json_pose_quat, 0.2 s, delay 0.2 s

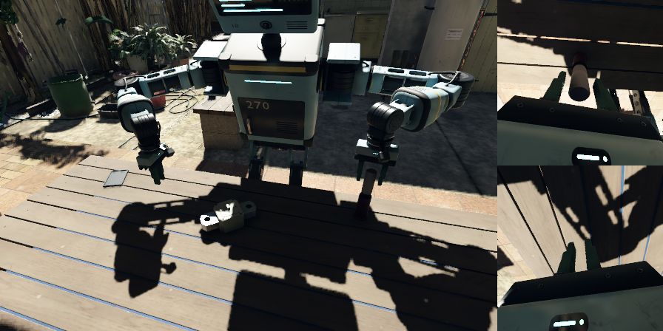R 451 -330 121, 0 0 -100, 100 1 0, 18. L 343 372 164, 0 0 -100, -17 -99 0, 52. Base. Camera 1108 221 690, -79 -26 -55, -28 96 -4
{"right": {"position": [0.451, -0.330, 0.121], "rotation": [0.000, -0.703, -0.711, -0.001], "gripper": 0.018}, "left": {"position": [0.343, 0.372, 0.164], "rotation": [0.002, -0.996, 0.086, 0.000], "gripper": 0.052}, "base": [0.000, 0.000, 0.000]}

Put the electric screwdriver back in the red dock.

{"left": {"position": [0.344, 0.372, 0.225], "rotation": [0.002, -0.996, 0.087, 0.001]}}
